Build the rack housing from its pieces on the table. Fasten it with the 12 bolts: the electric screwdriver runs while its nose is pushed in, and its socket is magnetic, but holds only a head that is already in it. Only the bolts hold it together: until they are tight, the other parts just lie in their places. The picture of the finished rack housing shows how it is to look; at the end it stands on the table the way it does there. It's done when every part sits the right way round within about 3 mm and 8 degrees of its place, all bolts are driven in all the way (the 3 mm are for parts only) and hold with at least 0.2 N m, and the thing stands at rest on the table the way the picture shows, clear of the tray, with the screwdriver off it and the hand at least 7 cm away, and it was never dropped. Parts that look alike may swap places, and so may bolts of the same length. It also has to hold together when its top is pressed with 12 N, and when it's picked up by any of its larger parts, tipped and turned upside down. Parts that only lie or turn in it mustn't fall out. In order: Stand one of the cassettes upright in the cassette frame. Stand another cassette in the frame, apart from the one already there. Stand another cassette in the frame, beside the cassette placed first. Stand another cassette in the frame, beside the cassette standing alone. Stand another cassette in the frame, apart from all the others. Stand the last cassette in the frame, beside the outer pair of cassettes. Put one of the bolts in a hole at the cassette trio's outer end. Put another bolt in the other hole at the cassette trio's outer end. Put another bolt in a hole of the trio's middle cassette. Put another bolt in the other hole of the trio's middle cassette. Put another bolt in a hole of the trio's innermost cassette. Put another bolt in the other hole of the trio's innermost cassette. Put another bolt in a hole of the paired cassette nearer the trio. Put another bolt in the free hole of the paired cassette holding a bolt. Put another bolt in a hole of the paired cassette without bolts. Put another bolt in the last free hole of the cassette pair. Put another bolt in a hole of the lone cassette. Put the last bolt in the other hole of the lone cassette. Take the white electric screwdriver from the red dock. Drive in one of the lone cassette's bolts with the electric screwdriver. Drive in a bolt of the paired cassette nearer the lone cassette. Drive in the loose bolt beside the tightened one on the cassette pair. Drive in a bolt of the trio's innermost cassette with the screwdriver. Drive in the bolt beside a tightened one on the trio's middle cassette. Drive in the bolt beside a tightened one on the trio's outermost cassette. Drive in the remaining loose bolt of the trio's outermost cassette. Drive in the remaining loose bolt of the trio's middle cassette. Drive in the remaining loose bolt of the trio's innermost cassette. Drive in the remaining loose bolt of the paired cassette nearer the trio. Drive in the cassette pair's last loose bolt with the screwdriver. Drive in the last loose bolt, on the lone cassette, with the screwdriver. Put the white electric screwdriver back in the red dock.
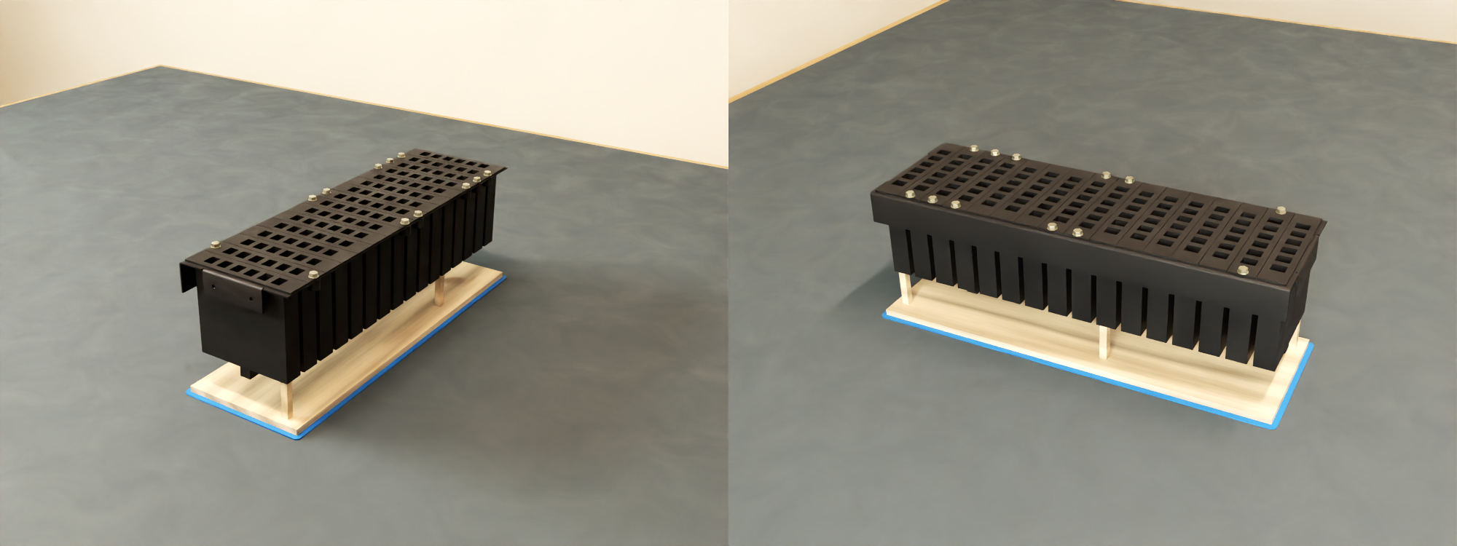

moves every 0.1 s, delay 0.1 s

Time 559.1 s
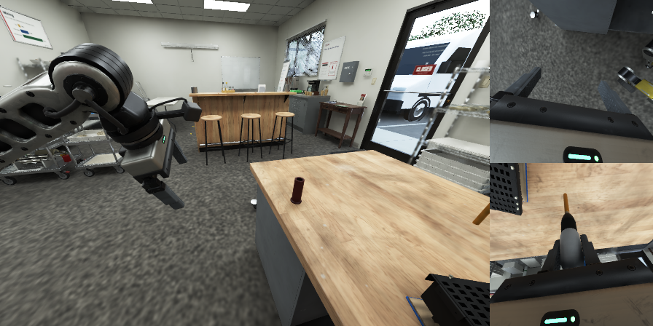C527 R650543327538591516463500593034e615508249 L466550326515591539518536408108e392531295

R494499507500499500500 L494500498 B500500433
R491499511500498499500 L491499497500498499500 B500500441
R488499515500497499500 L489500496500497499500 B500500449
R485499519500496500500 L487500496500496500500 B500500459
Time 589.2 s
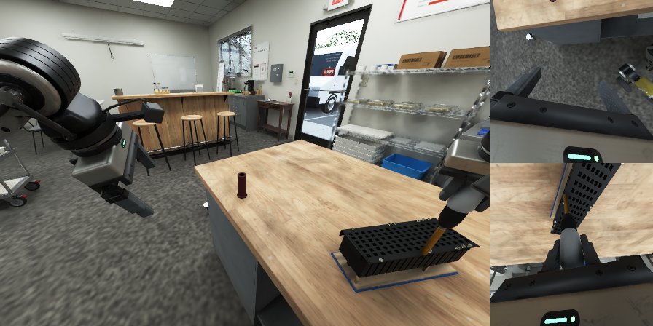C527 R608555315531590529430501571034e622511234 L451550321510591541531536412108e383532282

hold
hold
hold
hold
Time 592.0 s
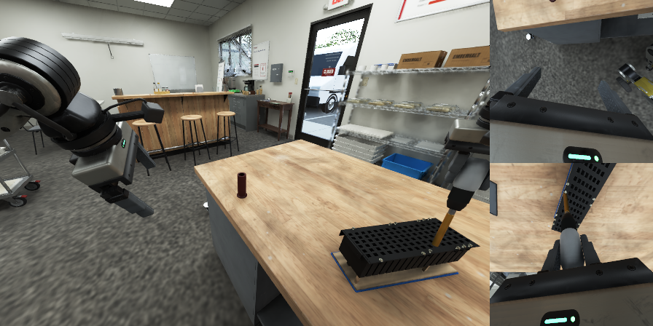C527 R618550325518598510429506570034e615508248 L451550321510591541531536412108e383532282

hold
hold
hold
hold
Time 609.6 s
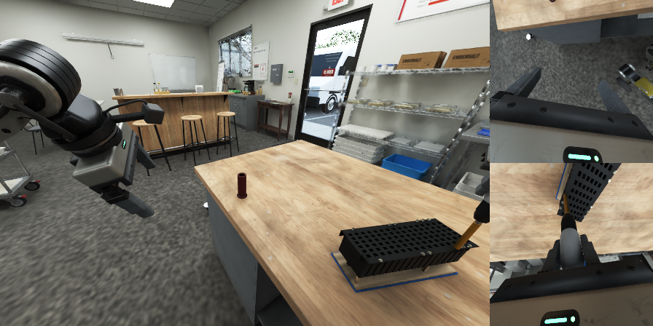C527 R631554319531590529430501571034e624514232 L451550321510591541531536412108e383532282

hold
R501508500
hold
hold
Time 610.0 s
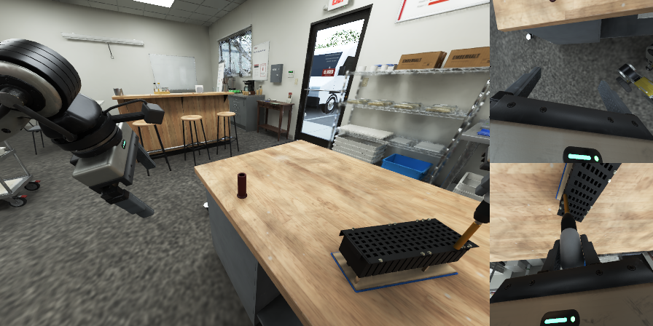C527 R631554319531590529430501571034e624515232 L451550321510591541531536412108e383533282

hold
hold
hold
R500508500
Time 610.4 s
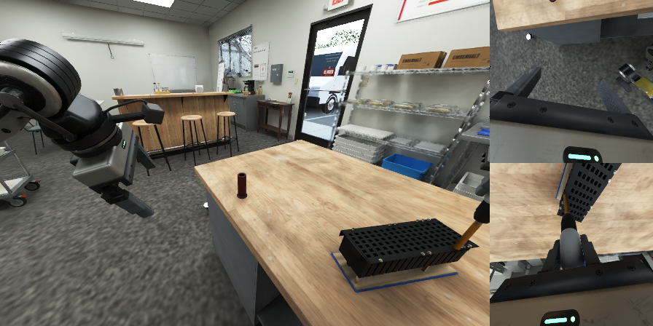C527 R631555319531590529430501571034e624515232 L451550321510591541531536412108e383532282

hold
hold
R501508501
hold
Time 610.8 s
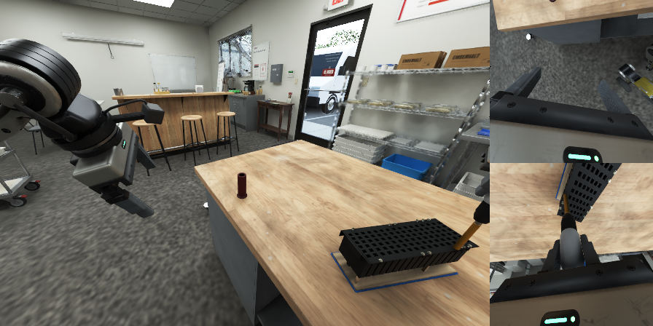C527 R631555319531590529430501571034e624515232 L451550321510591541531536412108e383532282

R501508500
R501508500
hold
hold
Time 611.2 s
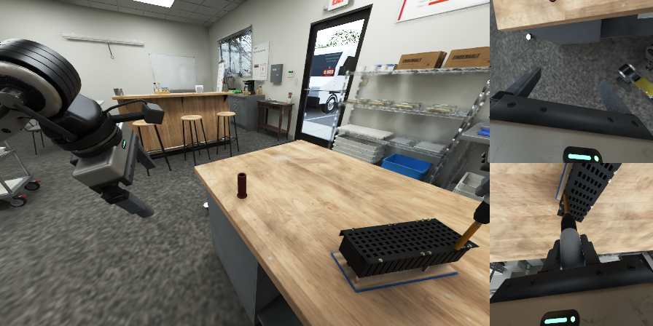C527 R631555319531590530430501571034e624515232 L451550321510591541531536412108e383533282

hold
hold
hold
hold
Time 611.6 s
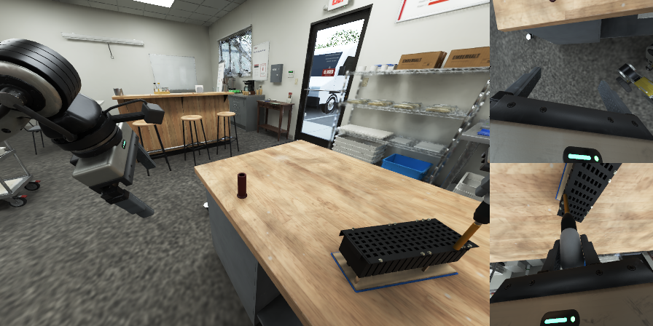C527 R631555319531590529430501571034e624515232 L451550321510591541531536412108e383532282

hold
hold
R501508501
hold
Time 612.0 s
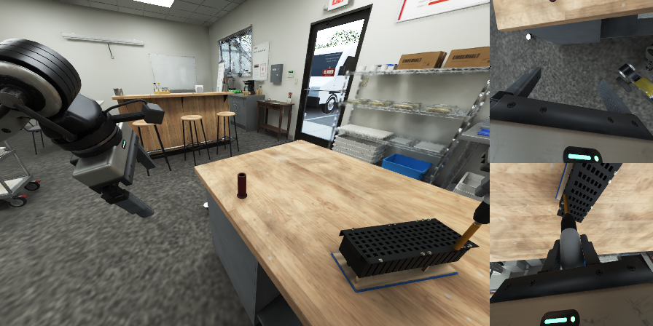C527 R631555319531590530429501571034e624515232 L451550321510591541531536412108e383532282

hold
R501509500
hold
hold
hold
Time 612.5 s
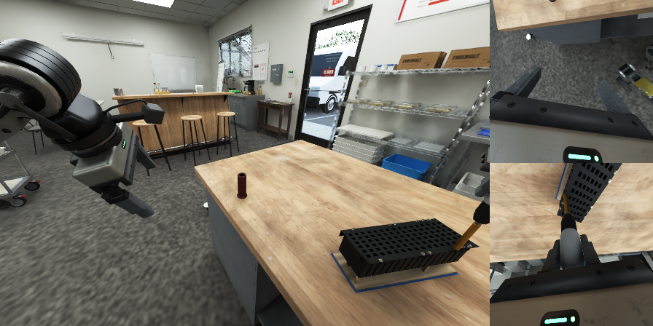C527 R631555319531590530430501571034e624515232 L451550321510591541531536412108e383533282

hold
hold
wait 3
R500508501
R500506501
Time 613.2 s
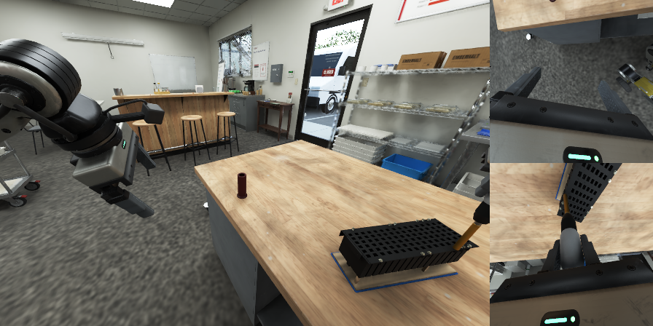C527 R631555319531590530430501571034e624515232 L451550321510591541531536412108e383533282

R501503501
R501500500
R501496500
R502492501500500502500
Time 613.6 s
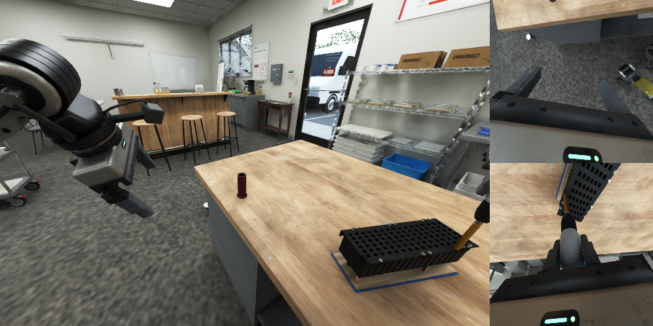C527 R631554319531591529430501571034e624515232 L451550321510591541531536412108e383532282

R506488502499500504500
R510485503499500505500
R517490505497500508500
R524495506497500510500
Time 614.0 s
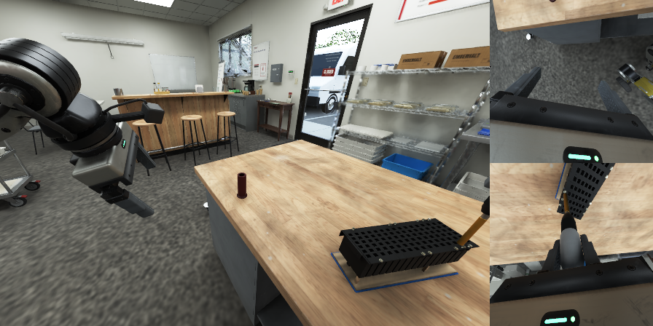C527 R634550320525593528430497571034e623513233 L451550321510591541531536412108e383532282

R525498507497500509500
R522501505497500508500
R516502504498500506500
R511502503499500504500
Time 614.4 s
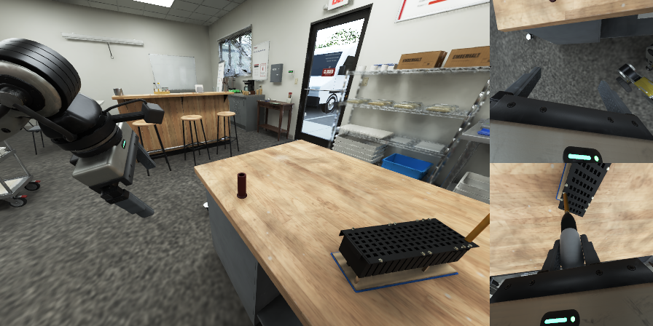C527 R644550322511597523430491571034e621513241 L451550321510591541531536412108e383532282

R505500501500500502500
hold
R500499500
hold
hold
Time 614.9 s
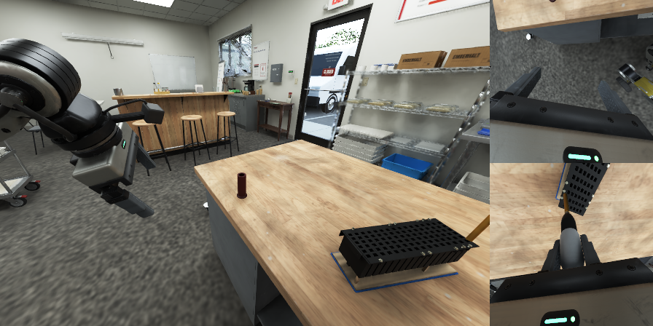C527 R646550323509597523431489571034e620514243 L451550321510591541531536412108e383532282

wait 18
R497500497500500499500
R493502495501500497500
R494503495502500497500e504499487
R496504497
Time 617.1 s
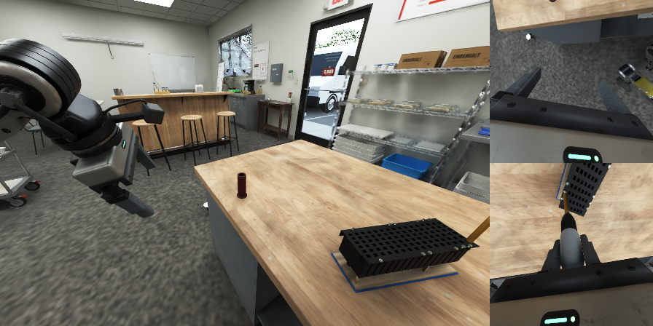C527 R645551322511597523431491571034e621514241 L451550321510591541531536412108e383532282

R498504499
R499503500
R500503499
R499502499
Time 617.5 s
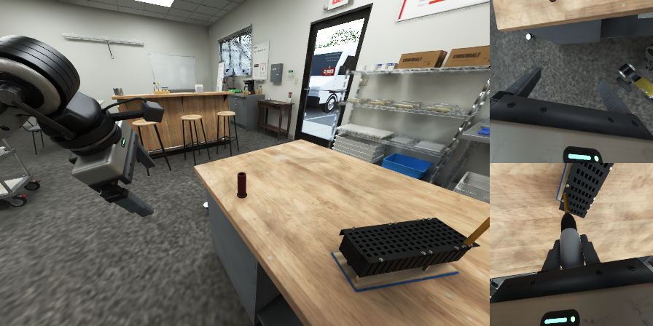C527 R644552321512596524431490571034e622513239 L451549321510591541531536412108e383532282

R499502500
R499502500
R499502500
R499503499
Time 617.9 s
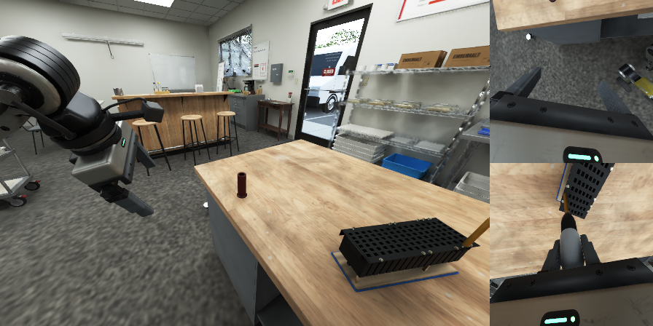C527 R644553321512596525431490571034e622514238 L451549321510591541531536412108e383532282

R499503499
R499503499
hold
R499504499
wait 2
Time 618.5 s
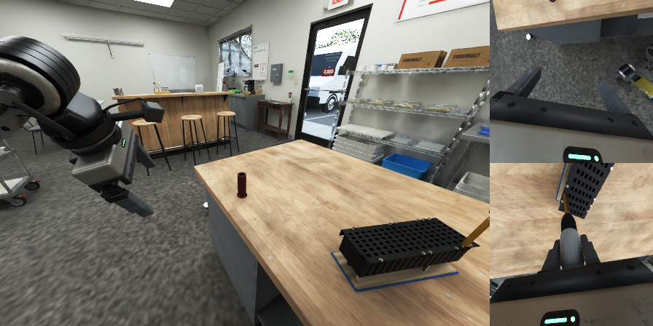C527 R644554321512596525431490571034e622514238 L451549321510591541531536412108e383532282

hold
R499504500
hold
R499504499
R497503498499500499500
R494503498500500498500
